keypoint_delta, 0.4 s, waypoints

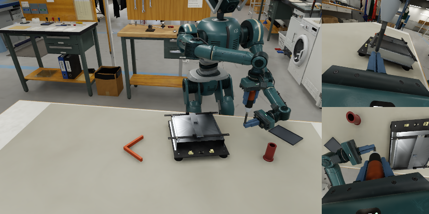R 409 565 944, -1 100 6, -97 0 -24, 34. L 422 704 943, -96 16 -24, -24 0 97, 2. Base. Camera 822, -1 53 85, 100 2 0

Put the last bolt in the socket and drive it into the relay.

R500501500471501488537501514 L500498499501496496499496505 B500500500
